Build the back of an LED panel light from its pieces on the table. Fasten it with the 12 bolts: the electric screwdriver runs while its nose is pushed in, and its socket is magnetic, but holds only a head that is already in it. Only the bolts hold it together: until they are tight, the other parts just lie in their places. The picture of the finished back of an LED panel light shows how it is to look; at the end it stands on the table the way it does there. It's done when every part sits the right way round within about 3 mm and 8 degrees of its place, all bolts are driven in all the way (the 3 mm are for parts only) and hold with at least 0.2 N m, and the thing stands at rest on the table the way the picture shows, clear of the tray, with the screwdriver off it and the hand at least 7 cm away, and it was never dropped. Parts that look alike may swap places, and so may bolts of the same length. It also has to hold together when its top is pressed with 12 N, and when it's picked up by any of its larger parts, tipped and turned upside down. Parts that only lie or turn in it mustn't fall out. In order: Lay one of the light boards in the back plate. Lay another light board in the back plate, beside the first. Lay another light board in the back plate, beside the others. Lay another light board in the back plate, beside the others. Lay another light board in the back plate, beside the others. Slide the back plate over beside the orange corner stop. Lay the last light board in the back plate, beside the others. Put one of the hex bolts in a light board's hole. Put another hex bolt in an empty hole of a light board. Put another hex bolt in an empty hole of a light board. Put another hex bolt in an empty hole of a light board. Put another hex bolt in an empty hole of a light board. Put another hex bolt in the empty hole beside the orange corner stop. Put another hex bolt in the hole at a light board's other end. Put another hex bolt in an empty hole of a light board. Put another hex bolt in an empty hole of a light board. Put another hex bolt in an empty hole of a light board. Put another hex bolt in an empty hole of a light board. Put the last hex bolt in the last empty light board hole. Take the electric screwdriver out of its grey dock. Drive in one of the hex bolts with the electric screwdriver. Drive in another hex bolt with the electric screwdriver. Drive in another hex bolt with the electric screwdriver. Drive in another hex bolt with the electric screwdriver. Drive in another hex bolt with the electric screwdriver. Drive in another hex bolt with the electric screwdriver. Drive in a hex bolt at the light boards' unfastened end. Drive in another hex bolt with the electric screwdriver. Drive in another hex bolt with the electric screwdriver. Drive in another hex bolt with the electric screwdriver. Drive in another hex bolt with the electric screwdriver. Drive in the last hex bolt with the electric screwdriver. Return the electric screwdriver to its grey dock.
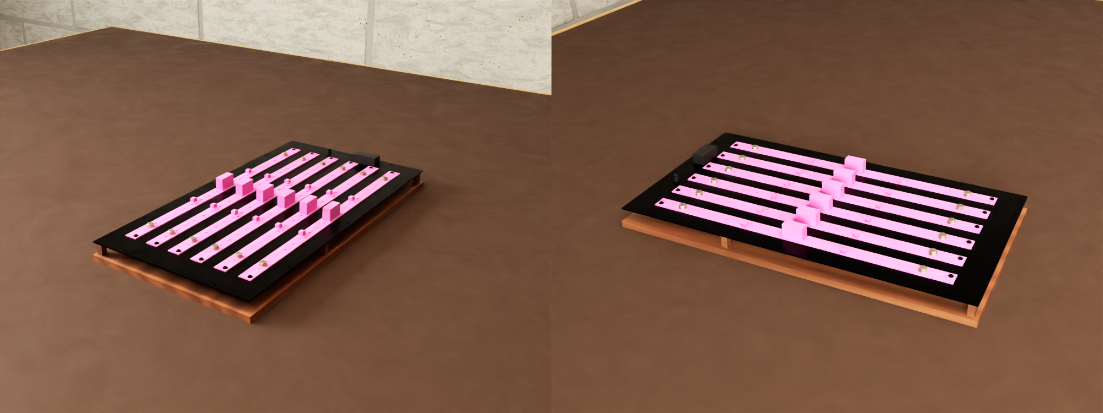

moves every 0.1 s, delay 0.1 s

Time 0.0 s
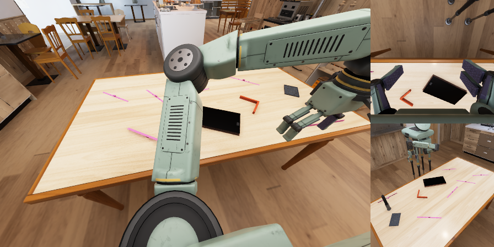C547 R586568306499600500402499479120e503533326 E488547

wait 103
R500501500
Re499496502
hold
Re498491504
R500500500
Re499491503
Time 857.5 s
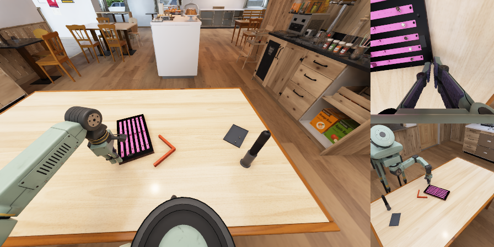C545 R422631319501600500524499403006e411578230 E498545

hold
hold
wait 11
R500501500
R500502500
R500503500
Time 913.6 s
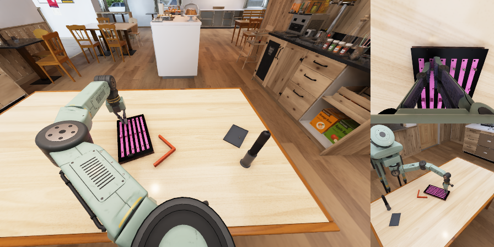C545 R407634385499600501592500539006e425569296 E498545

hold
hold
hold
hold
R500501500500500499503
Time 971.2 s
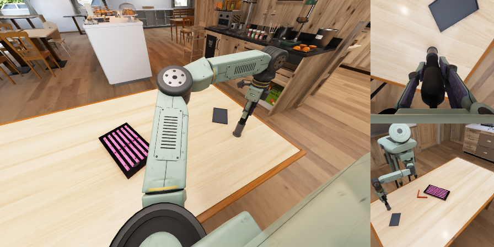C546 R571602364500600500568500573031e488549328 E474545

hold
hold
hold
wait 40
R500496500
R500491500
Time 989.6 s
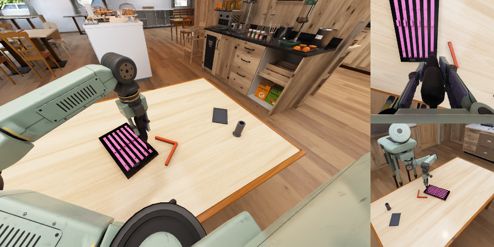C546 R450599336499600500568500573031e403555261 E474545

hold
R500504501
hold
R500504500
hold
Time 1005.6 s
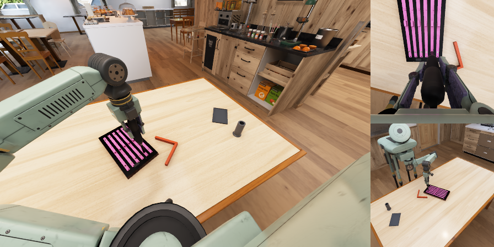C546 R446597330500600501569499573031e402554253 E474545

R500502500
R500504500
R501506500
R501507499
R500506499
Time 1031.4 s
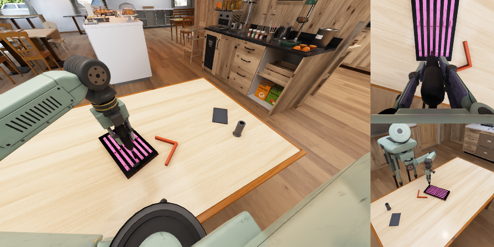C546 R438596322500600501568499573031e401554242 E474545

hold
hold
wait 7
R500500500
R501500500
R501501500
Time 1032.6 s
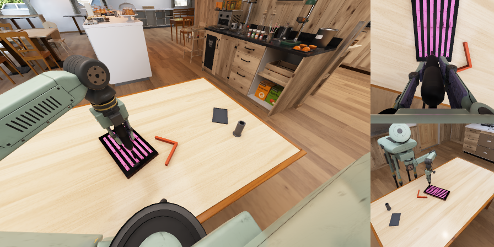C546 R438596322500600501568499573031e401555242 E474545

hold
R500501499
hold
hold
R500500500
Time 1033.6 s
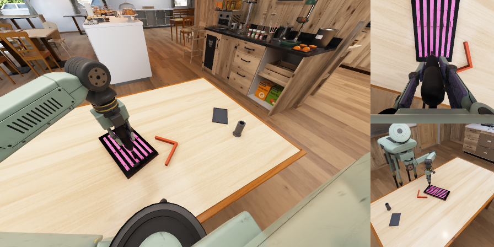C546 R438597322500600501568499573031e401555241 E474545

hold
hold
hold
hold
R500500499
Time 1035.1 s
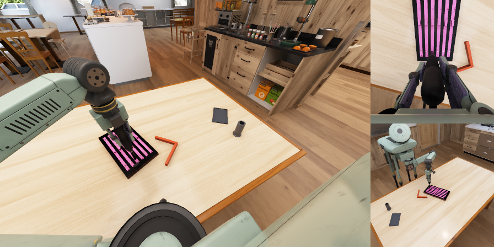C546 R438597321500600501568500573031e401555241 E474545

hold
hold
R500499501
hold
R500499501
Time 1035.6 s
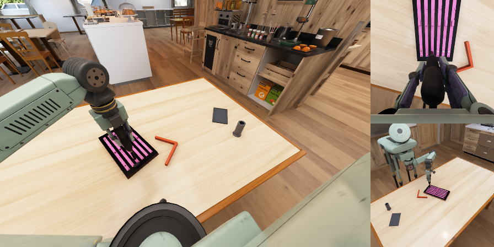C546 R437597321500600501568500573031e401555241 E474545

hold
hold
hold
hold
hold
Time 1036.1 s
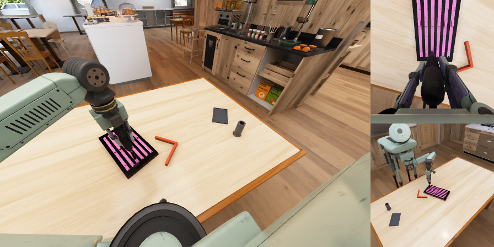C546 R437597321500600501568500573031e401555241 E474545

hold
hold
hold
hold
R500500500
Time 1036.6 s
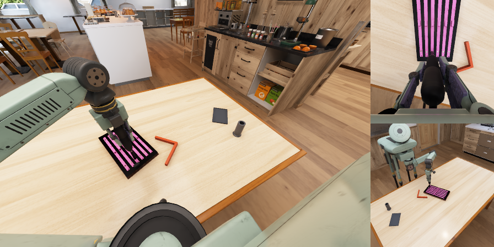C546 R437597321500600501568500573031e401555241 E474545

hold
R500500499
hold
hold
hold
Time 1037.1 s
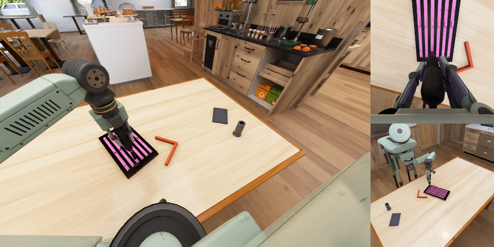C546 R437597321500600502568499573031e401555240 E474545

hold
hold
hold
hold
hold
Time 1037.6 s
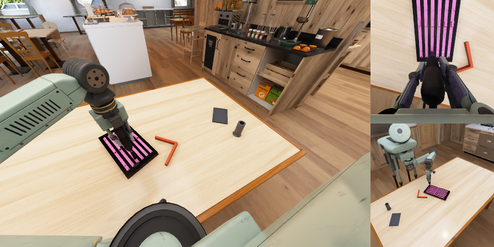C546 R437597321500600502568499573031e401555240 E474545

hold
hold
hold
R500500500
R500501500
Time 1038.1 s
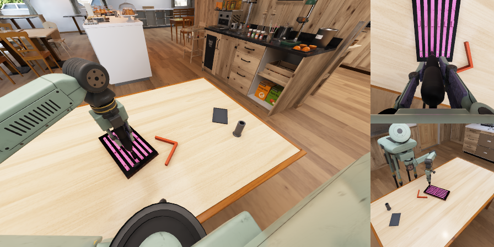C546 R437597321500600502568499573031e401555240 E474545

R500502500e499504502
R501504499
R501505499
R500505500
R500505500
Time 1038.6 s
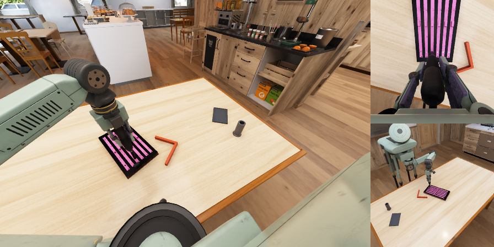C546 R437598321499600502568499573031e401556241 E474545

hold
R500504499
R500504499
hold
R500504500
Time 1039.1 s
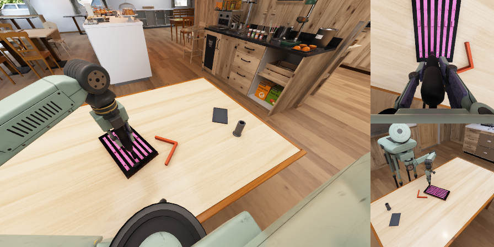C546 R437598322500600502568499573031e401556241 E474545

hold
R501504500
R501505500
hold
hold
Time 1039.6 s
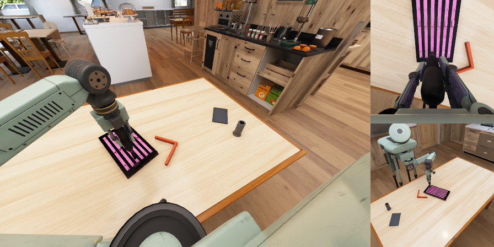C546 R437598322499600501568499573031e401556241 E474545

hold
R501505499
hold
hold
R500505500
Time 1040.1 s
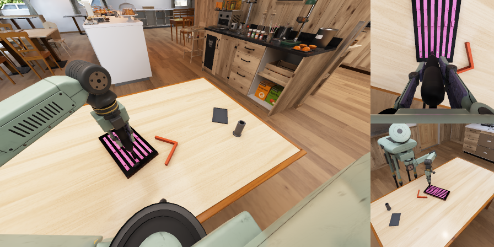C546 R437599322499600502568499573031e401556241 E474545

hold
R501505500
hold
hold
R500505500
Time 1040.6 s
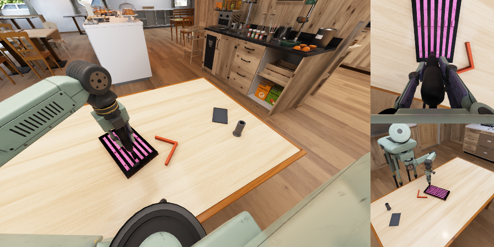C546 R438599322499600501568500573031e401556241 E474545

hold
hold
hold
hold
hold
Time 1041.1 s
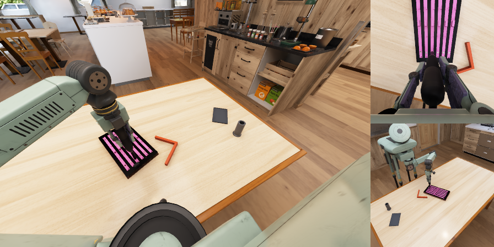C546 R437599322499600501568499573031e401556241 E474545

hold
hold
hold
hold
hold
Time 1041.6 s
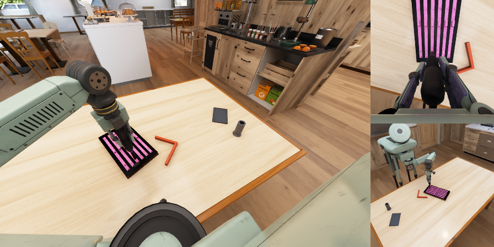C546 R437599322499600501568500573031e401556241 E474545

hold
R501504500
R501503500
R500501499500500499500
R498499498501500498500
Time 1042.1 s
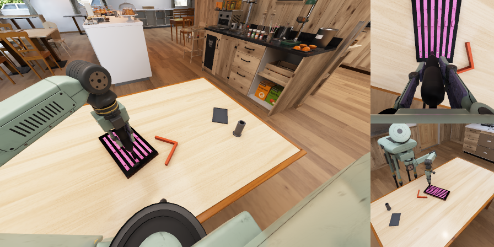C546 R437598322499600502568499573031e401556241 E474545

R494500494504500495500
R489502488508500491500
R486503484512500488500
R484505482513500486500
R484506483513500486500
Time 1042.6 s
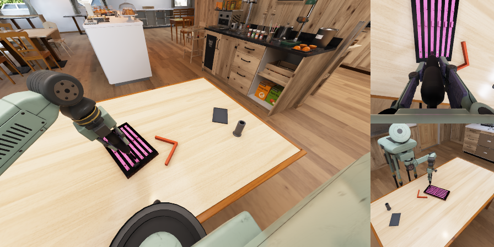C546 R431599315516597518566476571031e400571223 E474545

R485507483513501487500
R489504487509501490500
R494499492504500495500
R501493498497500501500
R507489503491500508500
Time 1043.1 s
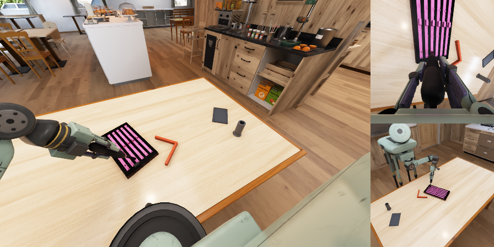C546 R427599310528591529562460567031e403583211 E474545

R514488508486500514500
R520490512483500517500
R519493512485500515500e503436541
R514495510489500511500e508447531
R508496505493500507500
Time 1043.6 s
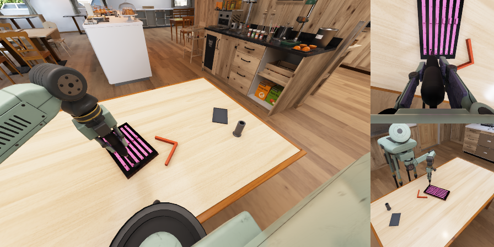C546 R435595315502600503568496573031e403553230 E474545

R504498502
hold
hold
hold
hold
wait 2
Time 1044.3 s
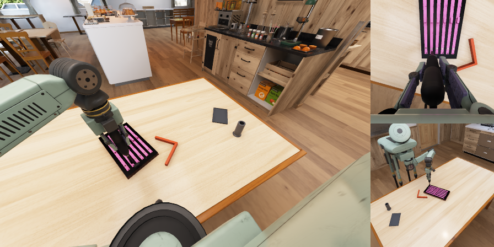C546 R436595315500600501568499573031e403551233 E474545

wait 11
R499499501
R498500502
R497501503
R496501503
R496500503
R497500502
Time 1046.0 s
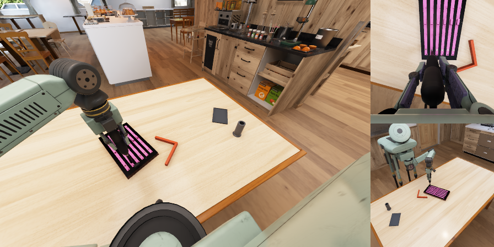C546 R435596317500600501568499573031e403552233 E474545

R498500501
hold
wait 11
R499499500
R499500500
R499501500
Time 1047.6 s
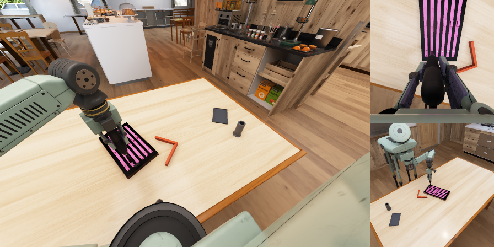C546 R434596317500600501568499573031e403552233 E474545

R500501500
R500501500
hold
hold
hold
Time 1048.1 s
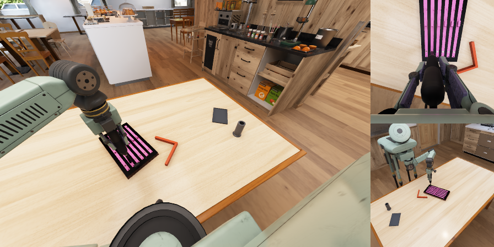C546 R433597317500600501568499573031e403552234 E474545

hold
hold
hold
hold
hold
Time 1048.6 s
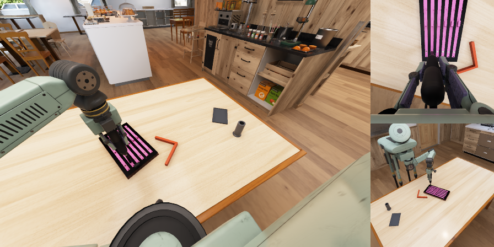C546 R433597317500600501568499573031e403552234 E474545

hold
hold
R501501499
hold
R500500499
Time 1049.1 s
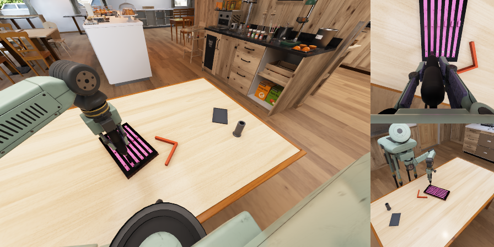C546 R434597317499600501568499573031e403552233 E474545

R499500500
R498500501
R498500500499500500500
hold
R498501499
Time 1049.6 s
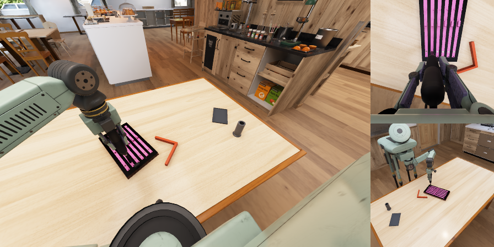C546 R433597317500600501568499573031e403552233 E474545

R499501499
hold
R501501499
hold
R501501499
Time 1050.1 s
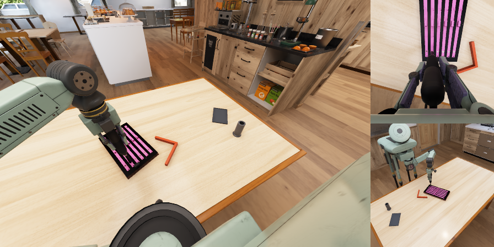C546 R433597317500600501568499573031e403553233 E474545

R501501500
hold
R499501500
R499501500
hold
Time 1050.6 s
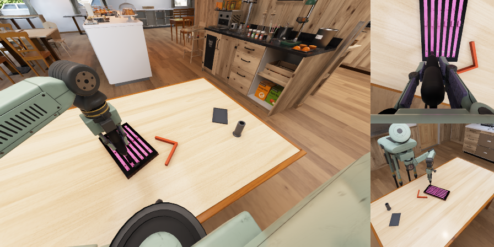C546 R433597317500600501568499573031e403552233 E474545

hold
hold
hold
hold
hold
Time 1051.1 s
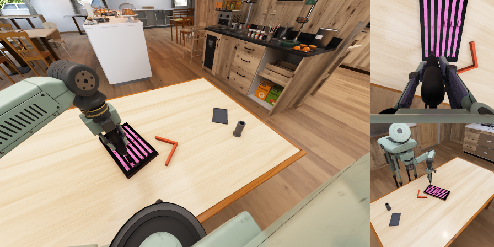C546 R433597317500600501568499573031e403552233 E474545

hold
hold
hold
hold
R500501500
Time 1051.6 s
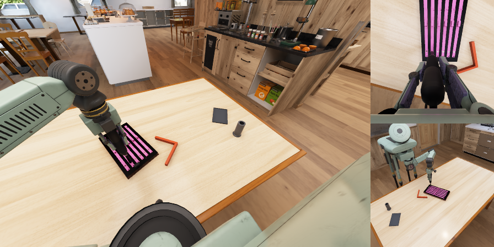C546 R433597317500600501568499573031e403552233 E474545

R500502500
R500504500
R500505500
R500505500
hold
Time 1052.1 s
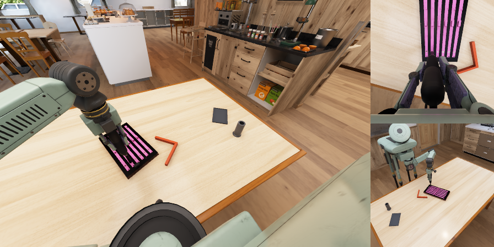C546 R433598317500600501568499573031e403553233 E474545

hold
hold
hold
hold
hold
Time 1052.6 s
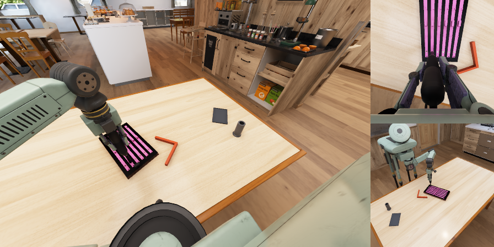C546 R433598317500600501568499573031e403553233 E474545

hold
hold
hold
hold
hold
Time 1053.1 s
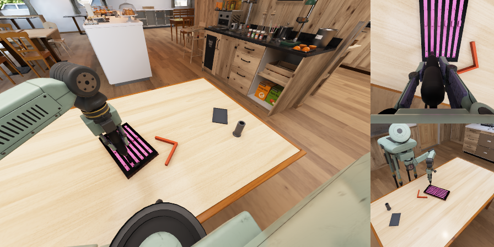C546 R433598317500600501568499573031e403553233 E474545

hold
hold
hold
hold
hold
